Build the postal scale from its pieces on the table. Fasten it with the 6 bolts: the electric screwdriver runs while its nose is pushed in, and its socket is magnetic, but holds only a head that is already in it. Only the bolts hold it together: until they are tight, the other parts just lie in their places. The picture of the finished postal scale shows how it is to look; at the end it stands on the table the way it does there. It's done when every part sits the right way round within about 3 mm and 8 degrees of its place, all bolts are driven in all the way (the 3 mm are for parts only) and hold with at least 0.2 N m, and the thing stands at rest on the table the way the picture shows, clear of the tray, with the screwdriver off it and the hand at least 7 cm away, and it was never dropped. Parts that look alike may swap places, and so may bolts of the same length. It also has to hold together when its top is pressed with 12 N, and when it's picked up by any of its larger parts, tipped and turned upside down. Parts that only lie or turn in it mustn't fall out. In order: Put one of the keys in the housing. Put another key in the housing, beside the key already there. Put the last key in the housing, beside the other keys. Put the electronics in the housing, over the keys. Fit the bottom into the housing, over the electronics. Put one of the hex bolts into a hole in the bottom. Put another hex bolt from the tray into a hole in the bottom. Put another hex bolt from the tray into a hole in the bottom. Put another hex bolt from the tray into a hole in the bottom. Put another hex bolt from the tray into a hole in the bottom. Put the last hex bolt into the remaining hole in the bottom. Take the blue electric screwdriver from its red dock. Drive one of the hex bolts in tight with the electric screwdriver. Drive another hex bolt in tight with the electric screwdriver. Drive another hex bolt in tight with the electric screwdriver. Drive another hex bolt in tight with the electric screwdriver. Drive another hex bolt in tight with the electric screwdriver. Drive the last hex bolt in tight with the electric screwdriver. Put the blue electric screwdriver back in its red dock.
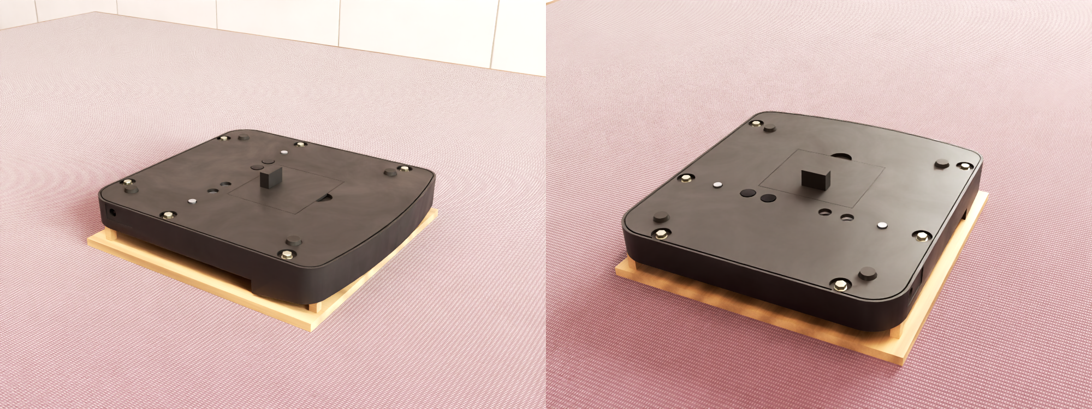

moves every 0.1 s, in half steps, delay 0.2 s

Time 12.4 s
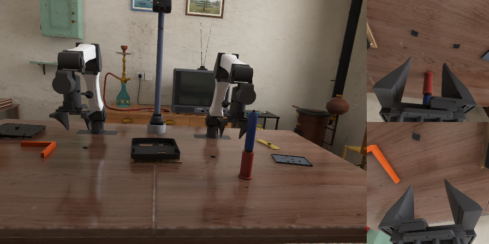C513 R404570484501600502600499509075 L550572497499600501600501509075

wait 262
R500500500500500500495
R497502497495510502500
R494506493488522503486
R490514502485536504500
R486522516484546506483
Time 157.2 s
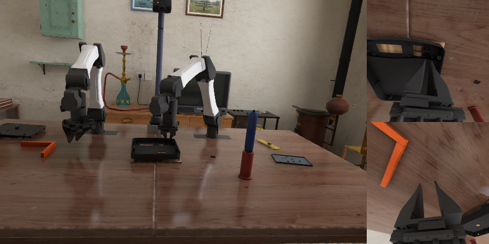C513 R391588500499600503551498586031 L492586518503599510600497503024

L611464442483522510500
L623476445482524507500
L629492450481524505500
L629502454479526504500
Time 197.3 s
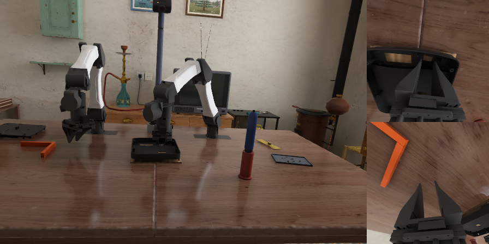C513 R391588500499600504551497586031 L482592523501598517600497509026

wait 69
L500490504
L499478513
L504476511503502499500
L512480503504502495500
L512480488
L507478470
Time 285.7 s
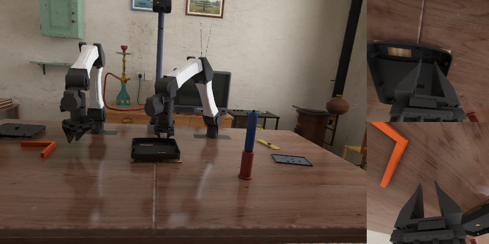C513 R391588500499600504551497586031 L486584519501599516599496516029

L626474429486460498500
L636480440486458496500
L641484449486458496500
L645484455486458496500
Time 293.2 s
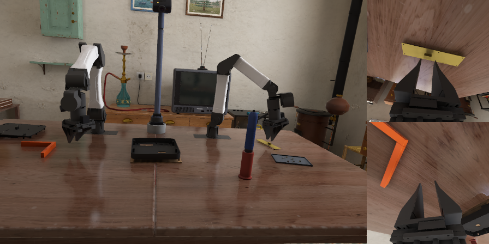C513 R391588500499600504551497586031 L612590556521598506462502593030

L503510499510498507500
L503510499508498506500
L504508500
L503508497507498505500
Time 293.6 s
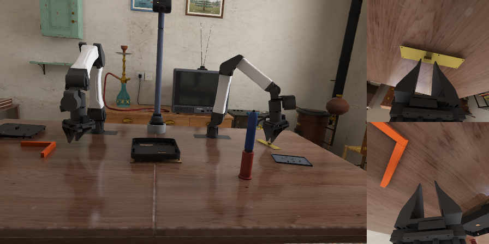C513 R391588500499600504551497586031 L612592556518598510462498592030

hold
L506504496505500502500
hold
hold
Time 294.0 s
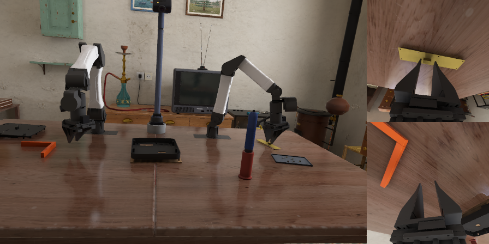C513 R391588500499600504551497586031 L612593556516598512461495592030

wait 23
L503498499500500500500
L502496501500500500497
hold
L502496501500500500497
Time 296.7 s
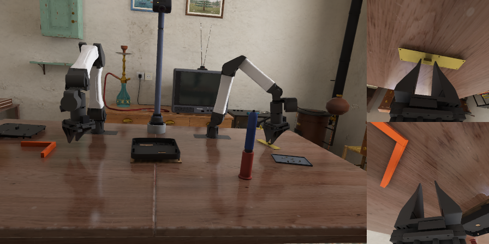C513 R391588500499600504551497586031 L612593556516598512461495592028

hold
L501496498500500500497
hold
L501496498500500500497
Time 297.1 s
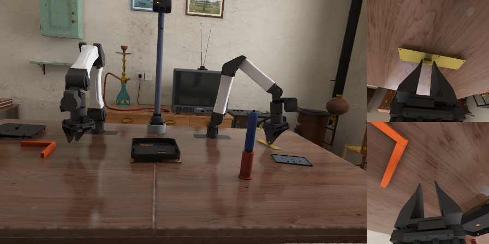C513 R391588500499600504551497586031 L612593556516598512461495592021

hold
L502496501500500500497
hold
L502496501500500500497
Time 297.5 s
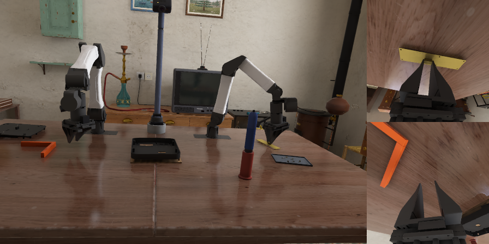C513 R391588500499600504551497586031 L612593556516598512461495592017

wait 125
R509500510503508497500 L496490500
R525496528507524494500 L490476502501498503500
R543494547513544490500 L485458500
R559492563518562488500 L484442491498500504500
R572488574523574488500 L490430474497506501500
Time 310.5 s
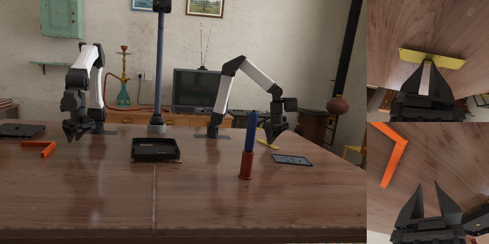C513 R392588501500600505554496584031 L611593556515598512461494592017

R583484580527582488500 L493434451496512500500
R587478585531588490500 L485446425497520503500
R591472586533592490500 L469456401498528505500
R594466583536594494500 L455462384498536505500
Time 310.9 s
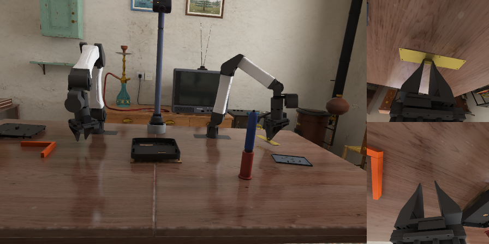C513 R400587508507599512576487564031 L611586553514598512464494593017

R596462580538596497500 L441470376499540508500
R594460574542596499500 L429478379500540509500
R593458572545594502500 L418480385502540510500
R588458567548594506500 L408480392502540510500
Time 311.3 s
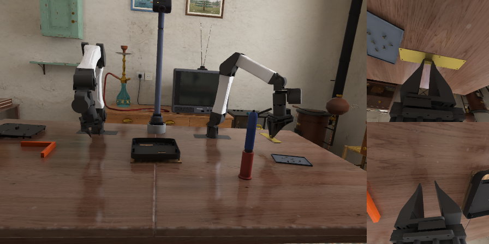C513 R413583519517596523595477523031 L604579533517598507487496599017

R588456563549592508500 L401480397502538510500
R583454559550588511500 L394480403500538509500
R579454553549582513500 L389482409503538508500
R571456547546574514500 L383482418503538508500
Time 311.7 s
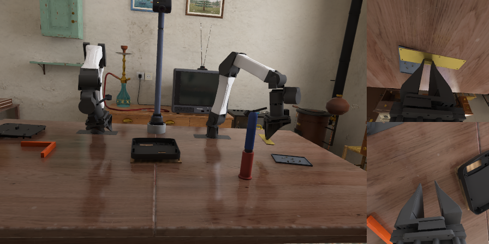C513 R423580525525592531597479485031 L593577519516599503507495600017

R561460540543564512500 L376484423504538506500
R548466534536552512500 L373484431504538506500
R536472527527538508500 L370486438502536505500
R525480522520526504500 L369490444502536505500
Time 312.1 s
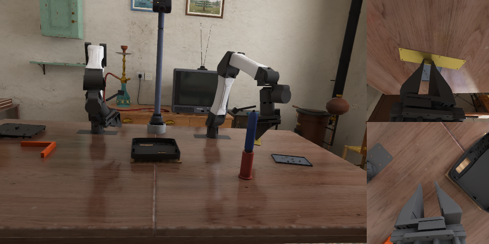C513 R433575531531586540587492451031 L573574504514599500532496595017

L366496452502536505500
L361502458504536506500
R508490512 L359506468504536506500
L357508476507536505500
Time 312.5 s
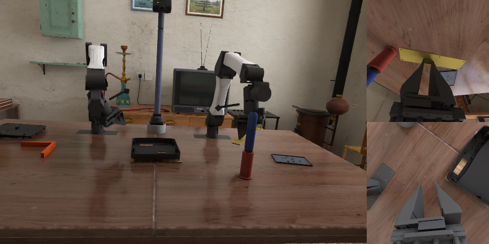C513 R435573532533584543582497443031 L556572497513599497549496587017

L355508486505536504500
L354508494505536504500
L353508507505536504500
L353508516505534504500
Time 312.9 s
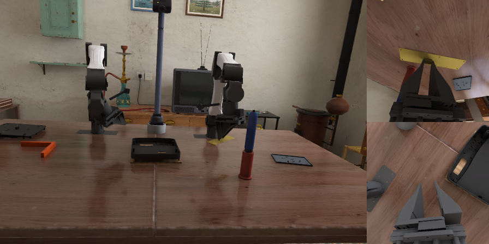C513 R435573532533584543581498442031 L535573493511599496566496575017

L357510522505534502500
L359508527505534502500
L360508534505534502500
L362506544505534502500
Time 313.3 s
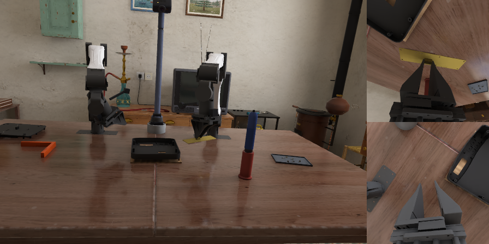C513 R435573532533584543581498441031 L514574496509599495580496560017

L366506555507534503500
L369506560505534502500
L365510563503534503500
L373518564501532503500
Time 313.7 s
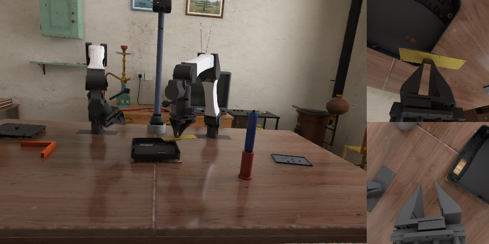C513 R435573532533584543581498441031 L493575502507600494590496543017

L393530569504528502500
L419540565504522500500
L444546552504516500500
L465540539
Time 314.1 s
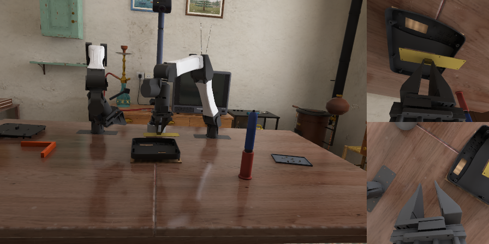C513 R435573532533584543581498441031 L476577513505600494597496526017

L483526528502504501500
L491508516498500504500
L494500508
hold
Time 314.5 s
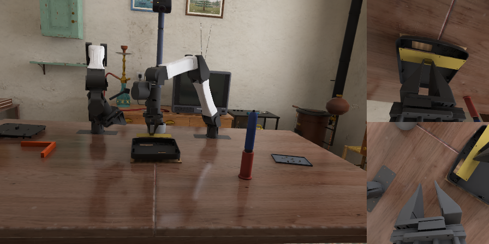C513 R435573532533584543581498441031 L471581519505600494598496519017

hold
hold
hold
hold
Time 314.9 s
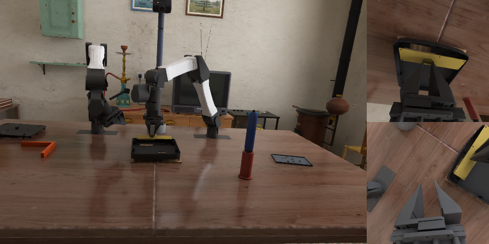C513 R435573532533584543581498441031 L471582519505600494598496520017

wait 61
L495486502498500505500
L495488498
L497492492499502508500
L496496489498502510500
L497504492
L504522495500500504500
L512538497503498499500
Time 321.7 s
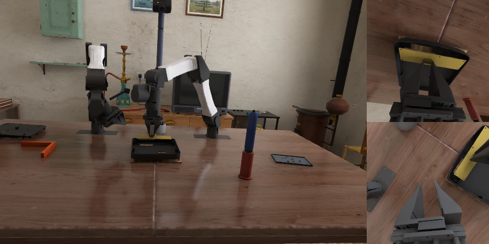C513 R435573532533584543581498442031 L471582519504600494598497520017

L508538501502498496500
L499534506502500496500
L495530507500502496500
L495530507
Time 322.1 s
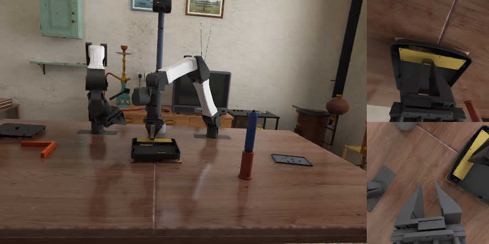C513 R435573532533584543581498442031 L472586519505600495598496520017

L497530507501500494500
L498530510
L499528508
hold
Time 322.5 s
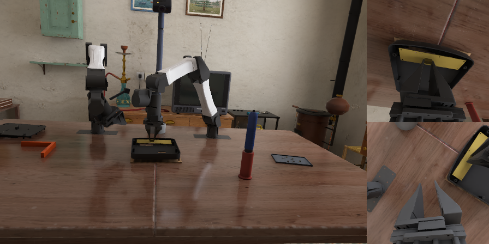C513 R435573532533584543581498442031 L471588519505600495598496519017

L502522505
hold
hold
hold
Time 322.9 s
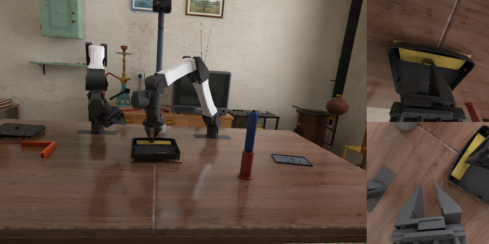C513 R435573532533584543581498442031 L471589520506600495598496519017

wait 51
L503512503503500497500
L504506502
L505502502507500499500
L507500503508500497500
L505496502510500498500
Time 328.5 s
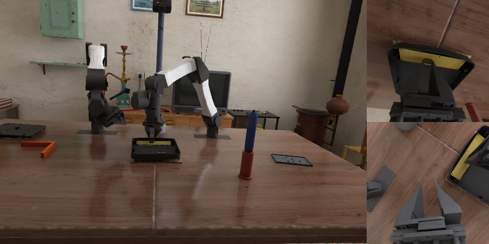C513 R435573532533584543581498442031 L471589520506600495598495520017

L501494498
L498492495509500500500
L497494492
L496492494504498502500
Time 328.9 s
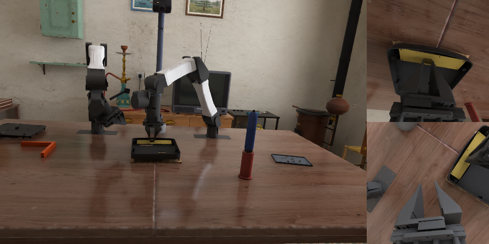C513 R435573532533584543581498442031 L471588520506600497598494520017

L495488496498498504500
L494486499494498504500
L491488500
L491488500492500503500
L494492499
L496494500492500503500
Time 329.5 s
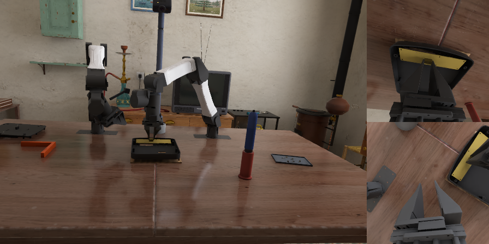C513 R435573532533584543581498442031 L471587519506600497598495520017

L497496503492500503500
L498494504492500503500
L497490503
L497488503
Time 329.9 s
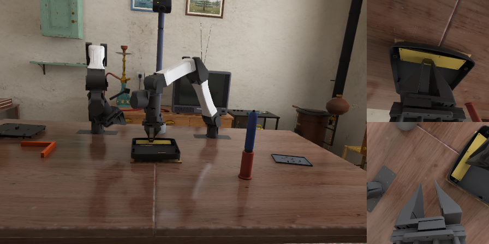C513 R435573532533584543581498442031 L471588520506600496598495520017

L495486502492500503500
hold
hold
hold
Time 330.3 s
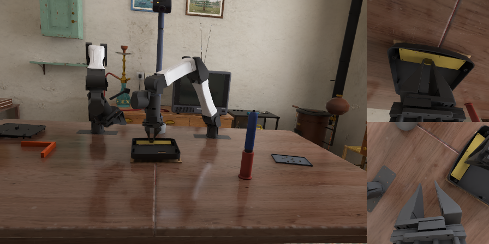C513 R435573532533584543581498442031 L471588520506600495598495520017

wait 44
L500492500497500503500
L502498501502500501500
L504502502505502498500
L506500501507500499500
L507498499510500498500
L504496495509500500500
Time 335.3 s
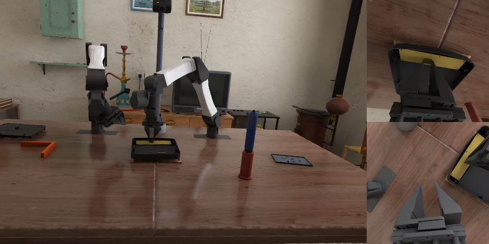C513 R435573533533584543581498442031 L471588520507600495598494520017

L502494490508500501500
L500496489
L499494493504500502500
L495488496498500504500
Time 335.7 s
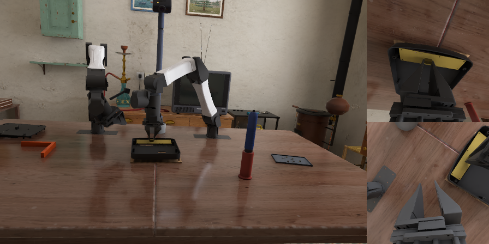C513 R435573533533584543581498442031 L471587519506600497598494520017

L494486499494500504500
L493488501
L491488500492500503500
L494492499
L495494502492500503500
L496494505492500503500
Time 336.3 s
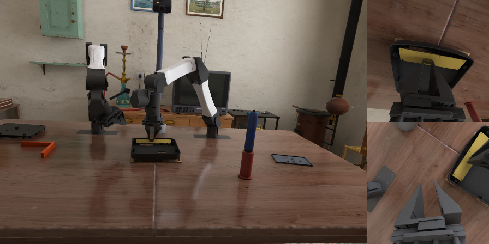C513 R435573533533584543581498442031 L471587519506600496598495520017

L496494505492500503500
L497490503
L496488500
L496488500492500503500
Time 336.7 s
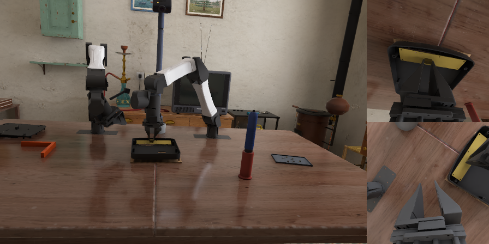C513 R435573533533584543581498442031 L471588520506600496598495520017

hold
hold
hold
hold
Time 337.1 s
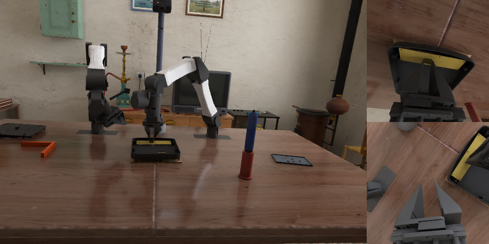C513 R435573533533584543581498442031 L471588520506600495598495520017

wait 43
L497488501
L500494500500500500500
L504500502504500500500
L505500502507500499500
L508498501509500500500
L504496502509500500500
L502494496509500500500
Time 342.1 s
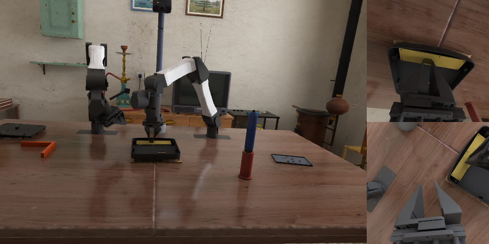C513 R435573533533584544581498442031 L471588520506600496598494520017

L499494493
L497496492505500502500
L497492497501500503500
L496486498497500503500
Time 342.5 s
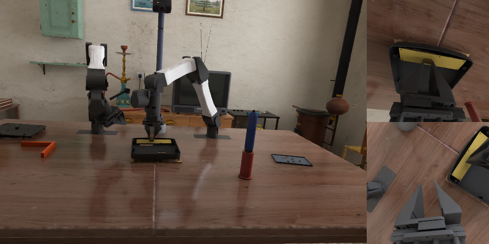C513 R435573533533584544581498442031 L471587519506600497598495520017

L494486499494500504500
L493486501492500503500
L494488499
L494492499491500505500
L495494502490500502500
L496494505
L496492505
